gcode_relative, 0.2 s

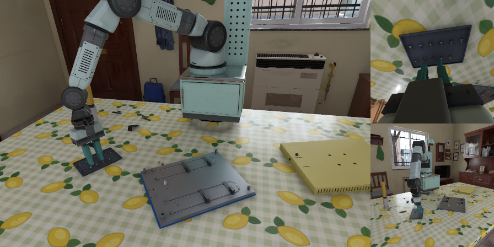R 424 -343 796, 8 14 -99, -87 50 0, 26. Camera 1001 154 1282, -85 -25 -46, -26 96 -4

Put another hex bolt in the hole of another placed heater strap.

G91 G1 X-0.8 Y-0.5 Z-0.9
